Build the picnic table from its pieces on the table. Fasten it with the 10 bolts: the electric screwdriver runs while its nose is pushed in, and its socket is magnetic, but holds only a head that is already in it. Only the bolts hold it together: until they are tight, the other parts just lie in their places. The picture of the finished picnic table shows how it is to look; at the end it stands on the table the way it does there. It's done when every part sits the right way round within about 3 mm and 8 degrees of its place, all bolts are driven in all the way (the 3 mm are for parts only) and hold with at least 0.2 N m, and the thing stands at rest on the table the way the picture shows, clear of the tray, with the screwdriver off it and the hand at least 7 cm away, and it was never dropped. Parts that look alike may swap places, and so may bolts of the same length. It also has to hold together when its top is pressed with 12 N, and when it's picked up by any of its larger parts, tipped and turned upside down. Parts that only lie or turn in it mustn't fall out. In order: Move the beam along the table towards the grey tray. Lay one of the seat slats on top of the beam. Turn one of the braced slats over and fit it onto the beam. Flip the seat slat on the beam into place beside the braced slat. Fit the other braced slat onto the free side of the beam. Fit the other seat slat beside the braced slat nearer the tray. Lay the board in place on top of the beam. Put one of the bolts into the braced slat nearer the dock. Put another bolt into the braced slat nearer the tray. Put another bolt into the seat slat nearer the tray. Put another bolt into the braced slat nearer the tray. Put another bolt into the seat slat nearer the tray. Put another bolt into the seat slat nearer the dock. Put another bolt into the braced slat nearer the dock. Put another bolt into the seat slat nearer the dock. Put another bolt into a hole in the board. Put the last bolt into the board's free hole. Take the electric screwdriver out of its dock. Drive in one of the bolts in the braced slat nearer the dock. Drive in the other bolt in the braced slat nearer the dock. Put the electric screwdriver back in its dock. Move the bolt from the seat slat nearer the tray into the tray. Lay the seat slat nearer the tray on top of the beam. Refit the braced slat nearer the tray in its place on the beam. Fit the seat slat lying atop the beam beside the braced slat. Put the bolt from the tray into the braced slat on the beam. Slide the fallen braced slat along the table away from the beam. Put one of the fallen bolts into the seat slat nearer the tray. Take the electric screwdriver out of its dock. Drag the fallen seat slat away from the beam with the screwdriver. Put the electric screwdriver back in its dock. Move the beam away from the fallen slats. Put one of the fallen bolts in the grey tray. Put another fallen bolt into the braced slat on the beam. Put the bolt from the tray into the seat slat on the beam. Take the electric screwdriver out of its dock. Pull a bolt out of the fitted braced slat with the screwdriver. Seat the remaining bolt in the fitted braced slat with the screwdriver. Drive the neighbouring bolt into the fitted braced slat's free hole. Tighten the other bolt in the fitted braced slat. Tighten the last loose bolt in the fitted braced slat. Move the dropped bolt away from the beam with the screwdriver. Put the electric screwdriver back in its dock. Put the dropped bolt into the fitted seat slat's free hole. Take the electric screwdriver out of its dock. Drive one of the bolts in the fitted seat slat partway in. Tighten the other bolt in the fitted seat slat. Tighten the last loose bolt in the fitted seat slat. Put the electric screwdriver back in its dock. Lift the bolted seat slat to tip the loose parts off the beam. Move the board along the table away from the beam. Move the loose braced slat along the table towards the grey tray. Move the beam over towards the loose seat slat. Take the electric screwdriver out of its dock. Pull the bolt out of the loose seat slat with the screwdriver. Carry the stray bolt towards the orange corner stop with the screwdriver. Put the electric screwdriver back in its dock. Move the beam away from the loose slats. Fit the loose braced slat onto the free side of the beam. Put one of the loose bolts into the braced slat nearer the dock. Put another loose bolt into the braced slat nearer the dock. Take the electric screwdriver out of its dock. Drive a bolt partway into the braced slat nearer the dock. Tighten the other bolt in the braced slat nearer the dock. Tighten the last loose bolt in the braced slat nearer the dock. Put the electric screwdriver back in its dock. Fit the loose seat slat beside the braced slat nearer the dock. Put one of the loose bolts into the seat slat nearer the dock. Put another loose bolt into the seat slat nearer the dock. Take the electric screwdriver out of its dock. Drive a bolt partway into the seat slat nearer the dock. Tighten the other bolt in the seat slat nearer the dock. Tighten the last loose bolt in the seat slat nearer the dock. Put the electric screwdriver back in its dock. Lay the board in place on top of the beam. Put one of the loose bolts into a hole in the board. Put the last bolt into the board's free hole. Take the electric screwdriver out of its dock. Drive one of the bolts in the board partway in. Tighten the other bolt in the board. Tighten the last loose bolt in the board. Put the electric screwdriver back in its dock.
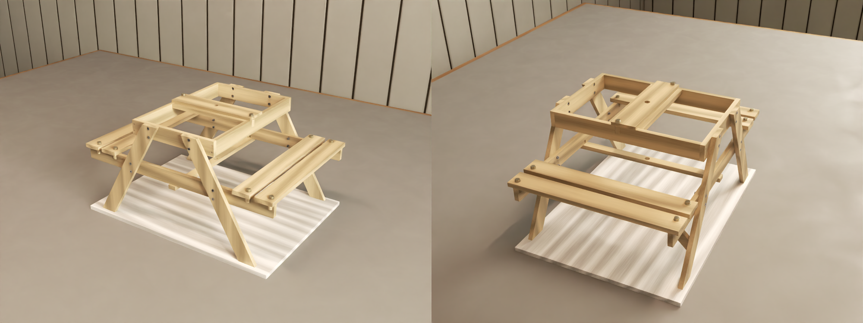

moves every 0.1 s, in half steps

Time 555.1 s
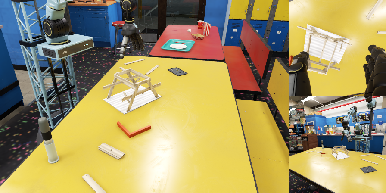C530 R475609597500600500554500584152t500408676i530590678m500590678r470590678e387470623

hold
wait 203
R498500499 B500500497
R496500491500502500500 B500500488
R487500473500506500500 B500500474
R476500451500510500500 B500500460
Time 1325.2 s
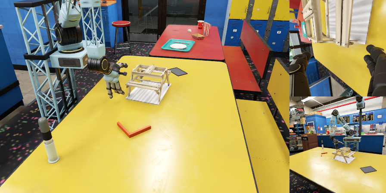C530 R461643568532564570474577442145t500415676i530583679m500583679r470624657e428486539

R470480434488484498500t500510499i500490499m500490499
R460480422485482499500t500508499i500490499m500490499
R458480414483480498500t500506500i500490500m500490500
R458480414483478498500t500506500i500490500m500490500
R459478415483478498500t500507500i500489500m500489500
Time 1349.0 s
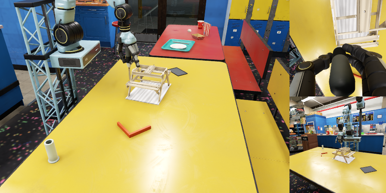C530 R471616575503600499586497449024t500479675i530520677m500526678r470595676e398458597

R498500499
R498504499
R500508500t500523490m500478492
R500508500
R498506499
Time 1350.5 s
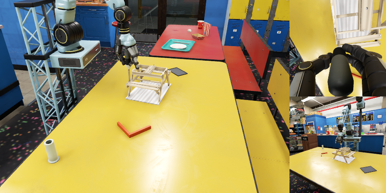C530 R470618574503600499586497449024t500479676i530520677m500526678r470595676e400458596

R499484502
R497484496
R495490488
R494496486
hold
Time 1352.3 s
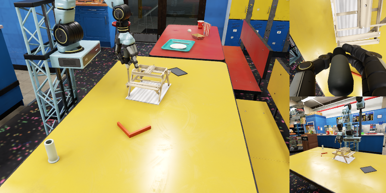C530 R469616572503600499586497449024t500479676i530520677m500526678r470595676e397458597

hold
R500502500
R500504500
R500504500
R501504503
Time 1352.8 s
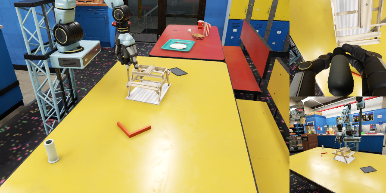C530 R469617572503600499586497449024t500479676i530519677m500526678r470595676e398458596

R500506504
R500506504
R499506502
hold
hold
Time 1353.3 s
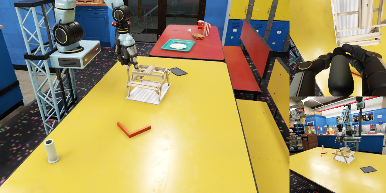C530 R469618572503600499586497449024t500479676i530519677m500526678r470595676e399458596

Ri500482493
hold
R500500500
R499496502
hold
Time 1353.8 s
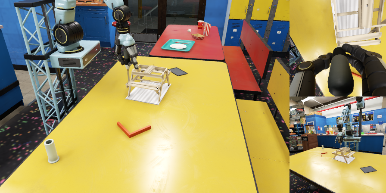C530 R469618573503600499586497449024t500479676i530520677m500526678r470595676e399458596

hold
hold
hold
hold
hold
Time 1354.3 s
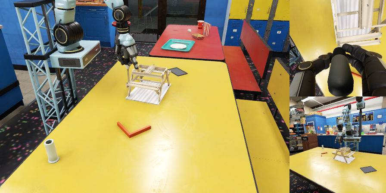C530 R469618573503600499586497449024t500479676i530520677m500526678r470595676e399458596

hold
hold
hold
hold
R500502500t500524489
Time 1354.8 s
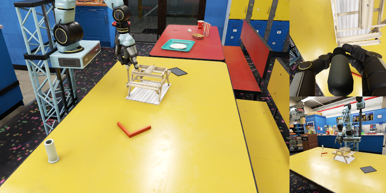C530 R469618573503600499586497449024t500479676i530520677m500526678r470595676e399458596

R500506500
R500508500
R500510500
hold
Rt500523490
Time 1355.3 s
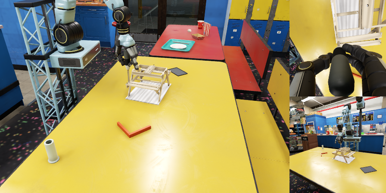C530 R469619573503600499586496449023t500479675i530520677m500526678r470595676e400458596

R497504501
hold
hold
hold
hold
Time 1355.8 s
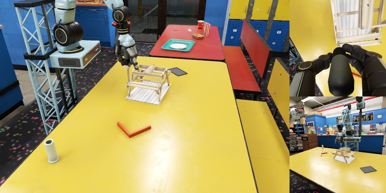C530 R469619573504600499586496449023t500479675i530520677m500526678r470595676e399458596

hold
hold
hold
hold
hold
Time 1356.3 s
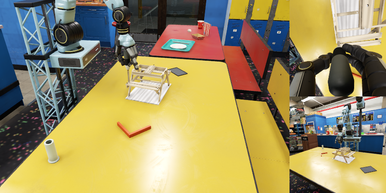C530 R469619573504600499586496449023t500479675i530520677m500526678r470595676e399458596

R500500500
R500498500
R498498499
hold
hold
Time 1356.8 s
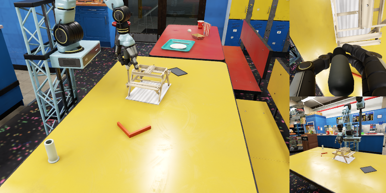C530 R469618573503600499586496449023t500479675i530520677m500526678r470595676e399458596

hold
hold
hold
hold
hold
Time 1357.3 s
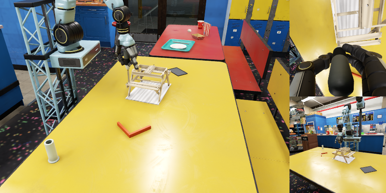C530 R469618573503600499586496449023t500479675i530520677m500526678r470595676e399458596

R502500505496500503500
R508500518488500510500
R517500532479500514500
R523502537471500516500
R525506538467500519500
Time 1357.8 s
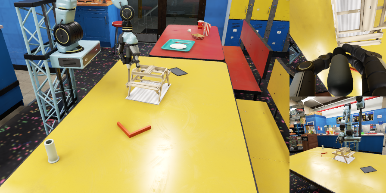C530 R472618578495599484586496449023t500479676i530520677m500526677r470595676e404459598

R525508538466500521500
R522508535470500518500
R514502521483500511500
R502494505
R497484494504500497500t500524489
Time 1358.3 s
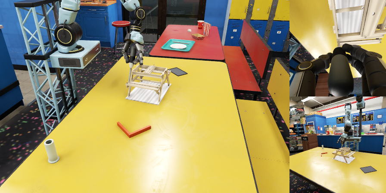C530 R476619584483592465586497450024t500479676i530520677m500526677r470595676e418462602

R495480493507500495500
hold
R499494497
hold
hold
